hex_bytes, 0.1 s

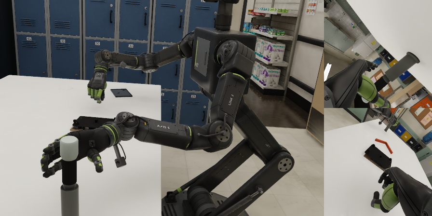R -255 461 1410, 0 100 0, -7 0 -100, 14, tips 17 26 106, 18 68 108, 6 43 74, -10 40 66, -21 39 59. L -176 372 636, 4 4 -100, 99 -11 3, 96, tips 15 13 123, 21 -105 124, 4 -106 125, -13 -107 122, -28 -105 102. Base. Camera 507, 2 31 95, 100 -7 0

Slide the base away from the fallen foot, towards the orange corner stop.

7888747FD800800800D90800800800800800800800800800800800800800800800800800800800800800000800800800800800800800800800800800800800800800800800800
